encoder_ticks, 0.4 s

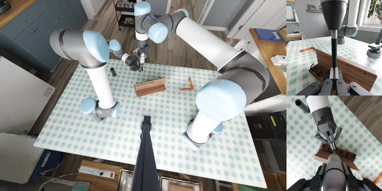R joints 42 18 71 90 91 -2, 445 97 333, 2 1 -100, 69 -72 0, 36. L joints -4 22 107 63 36 20, 457 119 164, -48 -84 -25, -87 50 0, 2. Camera -100 9 842, 42 6 -91, 15 -99 0
2521,2257,2855,3076,3080,2023,36,2003,2294,3264,2766,2462,2280,2

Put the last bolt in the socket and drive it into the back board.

2521,2256,2857,3079,3080,2024,26,2003,2294,3264,2766,2462,2280,17
